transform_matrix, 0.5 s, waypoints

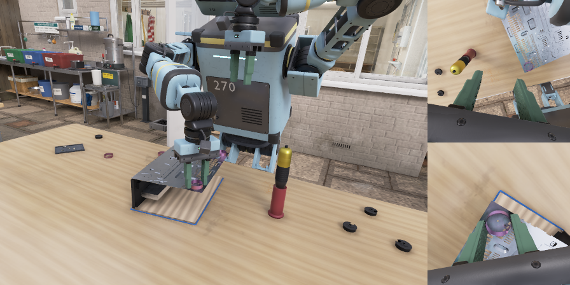R 534 76 123, 0 1 -100, 82 -57 0, 36. L 397 125 392, 0 0 -100, -50 -87 0, 48. Base. Camera 1105 397 480, -84 -41 -35, -45 89 5
right matrix: 0.574 0.819 0.002 0.534 0.819 -0.574 0.006 0.076 0.006 -0.002 -1.000 0.123; gripper: 0.036
left matrix: 0.868 -0.497 0.004 0.397 -0.497 -0.868 0.003 0.125 0.002 -0.005 -1.000 0.392; gripper: 0.048
base: 0.000 0.000 0.000

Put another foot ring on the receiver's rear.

right matrix: 0.574 0.819 0.003 0.533 0.819 -0.574 0.006 0.076 0.006 -0.001 -1.000 0.121; gripper: 0.046
left matrix: 0.867 -0.499 0.008 0.397 -0.499 -0.867 0.002 0.125 0.006 -0.005 -1.000 0.392
